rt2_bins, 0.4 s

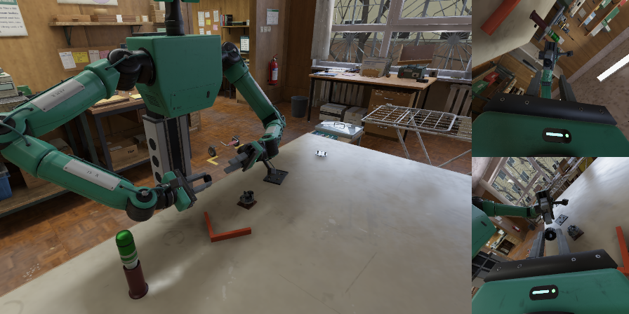R 457 -230 175, 2 100 -10, 83 -7 -55, 25. L 463 -124 183, -1 -100 -1, 51 -2 86, 37. Base. Camera 1014 -663 602, -62 64 -45, 72 69 -2

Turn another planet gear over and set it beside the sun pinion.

0 134 153 129 142 118 133 255 128 123 129 127 126 128 170 128 128 128
